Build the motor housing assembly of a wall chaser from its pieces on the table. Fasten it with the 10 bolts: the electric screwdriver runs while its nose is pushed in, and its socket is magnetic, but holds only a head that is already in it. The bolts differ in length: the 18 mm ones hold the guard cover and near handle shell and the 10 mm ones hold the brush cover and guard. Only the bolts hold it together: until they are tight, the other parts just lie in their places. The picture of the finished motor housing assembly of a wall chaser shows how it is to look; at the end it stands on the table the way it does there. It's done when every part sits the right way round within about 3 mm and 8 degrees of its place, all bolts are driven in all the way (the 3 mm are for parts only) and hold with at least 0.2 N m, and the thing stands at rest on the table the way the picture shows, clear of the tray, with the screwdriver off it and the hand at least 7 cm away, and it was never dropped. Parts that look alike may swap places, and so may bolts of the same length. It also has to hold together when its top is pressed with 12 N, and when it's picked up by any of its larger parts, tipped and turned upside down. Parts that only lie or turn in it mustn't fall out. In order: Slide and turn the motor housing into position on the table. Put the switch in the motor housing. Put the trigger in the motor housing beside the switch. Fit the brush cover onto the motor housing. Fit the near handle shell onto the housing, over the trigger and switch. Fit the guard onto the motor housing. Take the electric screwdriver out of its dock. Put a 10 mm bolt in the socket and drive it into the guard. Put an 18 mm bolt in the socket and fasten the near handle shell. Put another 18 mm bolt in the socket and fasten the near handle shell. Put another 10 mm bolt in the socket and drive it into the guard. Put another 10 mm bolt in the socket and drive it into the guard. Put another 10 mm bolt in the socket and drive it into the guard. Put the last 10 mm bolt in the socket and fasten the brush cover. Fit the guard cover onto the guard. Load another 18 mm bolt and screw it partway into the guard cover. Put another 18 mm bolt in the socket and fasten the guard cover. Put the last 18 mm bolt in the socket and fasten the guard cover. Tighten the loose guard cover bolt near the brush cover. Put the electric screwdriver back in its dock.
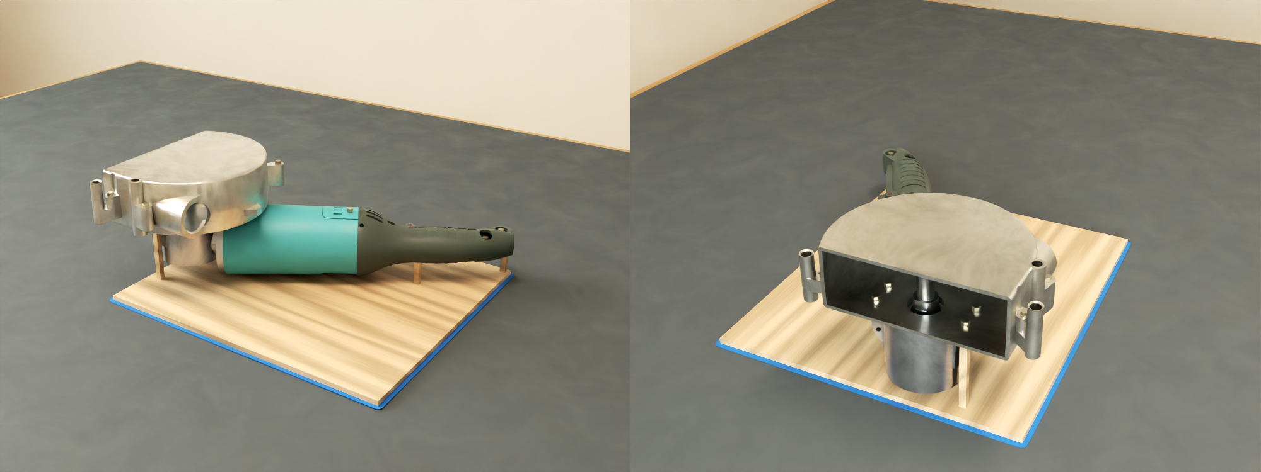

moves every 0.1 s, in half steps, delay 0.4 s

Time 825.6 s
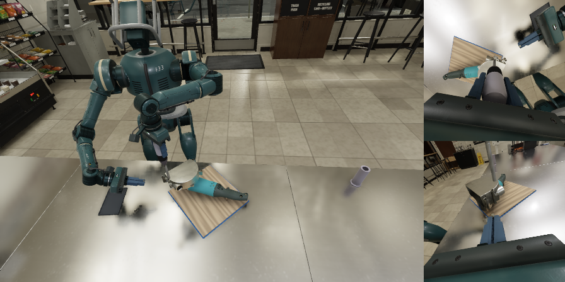C541 R414685391591539510511499401002e327659451 L444638390500600500427500568038e495594443

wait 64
L498494501
L496490500
L487482500500496500500
L474474501500492500500
L455472503500488500500
L432474505500480500500
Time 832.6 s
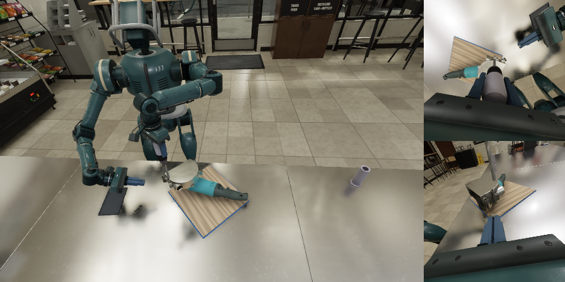C541 R414686391591539510511499401002e327659451 L444637390500600500427500568038e495594443

L417484505500476500500
L409496504498474501500
L418510504498478501500
L436522505500482500500
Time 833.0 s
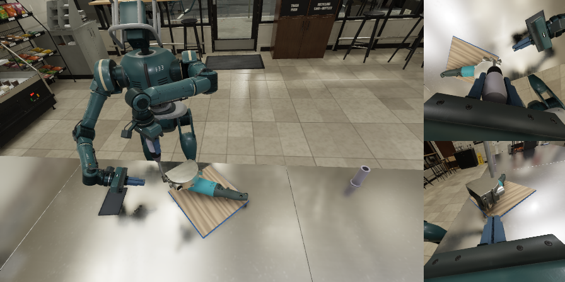C541 R414686391591539510511499401002e327659451 L437633390500600501423499563038e491591442

L455530503500488500500
L474532501
L489526501
L498516501
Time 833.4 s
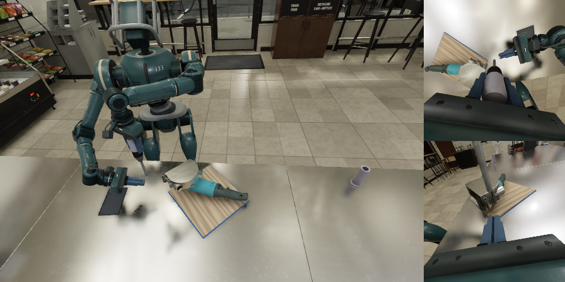C541 R413686391591539510511499401002e327659451 L419633391499600500413499549038e476590440

L500506500
R500498500
L500498500
hold
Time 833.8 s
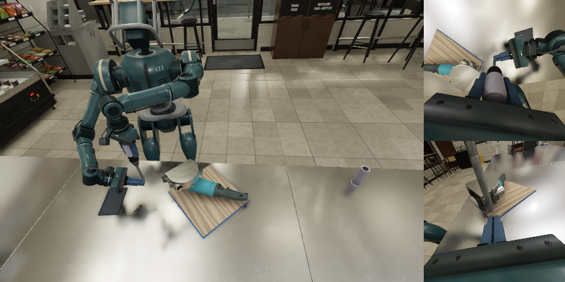C541 R414686391591539510511499401002e327659451 L414640391499600500411499546038e471593439

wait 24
L501500502
hold
L501502502
L500502500
L500502500
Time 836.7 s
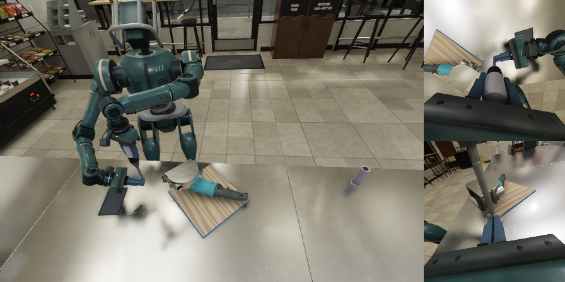C541 R414685391591539510511499401002e327659451 L414640391499600500411499546038e471594439

L500502500
L500502500
L500502500
L500502500
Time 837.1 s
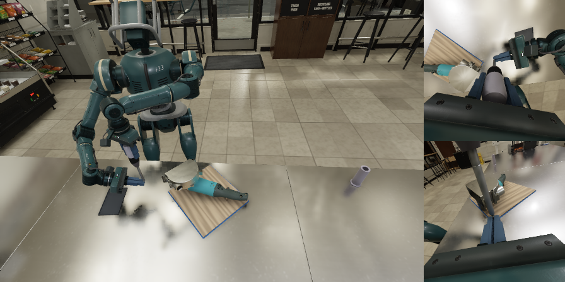C541 R414685391591539510511499401002e327659451 L414641391499600500411499546038e472594439

hold
hold
L501498502
hold
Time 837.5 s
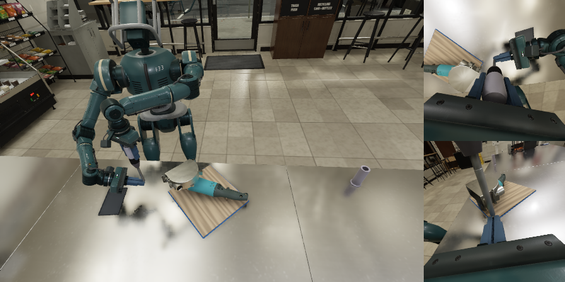C541 R414685391591539510511499401002e327659451 L414642391499600500411499546038e472595439

hold
L500498500
hold
hold
